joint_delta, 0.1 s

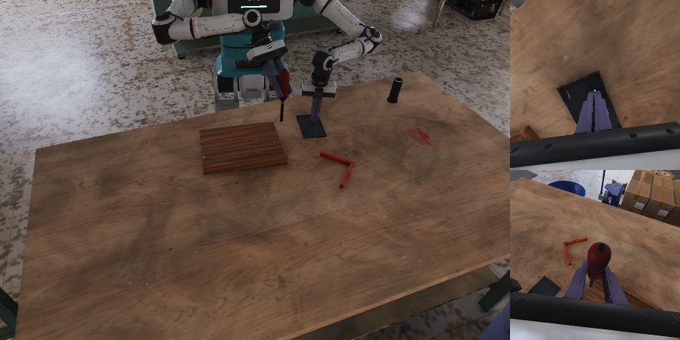R joints 88 18 -82 104 -128 72 -120, 552 68 1021, 62 36 -70, 50 -87 -1, 29. L joints 42 51 -58 116 60 -93 43, 390 235 780, 3 -1 -100, 21 98 0, 2. Torso joints 346. Base. Camera 1592 -123 1693, -71 6 -70, 9 100 0

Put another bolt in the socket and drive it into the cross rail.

R500500500501500501501472 L505501504508507491505498 B500500500
